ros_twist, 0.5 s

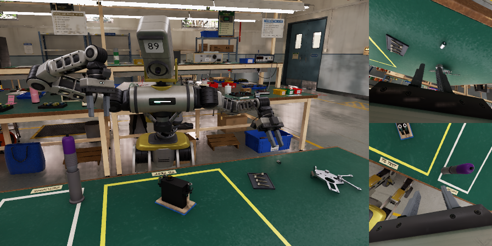R 306 -230 1029, 24 1 -97, 72 -67 18, 52. L 250 487 855, 67 11 -73, -24 97 -8, 30. Base. Camera 1174 -16 1234, -95 10 -28, 11 99 -1

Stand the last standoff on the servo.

right_twist: {linear: {x: 0.000, y: 0.000, z: 0.000}, angular: {x: 0.00, y: 0.00, z: 0.00}}
right_gripper: {position: 0.052}
left_twist: {linear: {x: -0.016, y: 0.029, z: -0.041}, angular: {x: 0.16, y: -0.15, z: -0.07}}
left_gripper: {position: 0.030}
cmd_vel: {linear: {x: 0.000, y: 0.000}, angular: {z: 0.000}}
